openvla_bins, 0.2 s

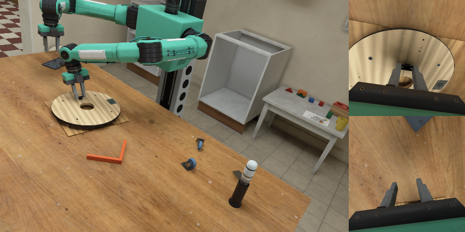R -624 -343 1421, -19 84 52, 75 -21 62, 45. L -453 -100 1337, 4 88 47, 77 -33 55, 26. Base. Camera 752, 19 -83 -52

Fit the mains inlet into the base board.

128 128 128 128 128 128 103 129 129 128 130 124 137 0 128 128 128
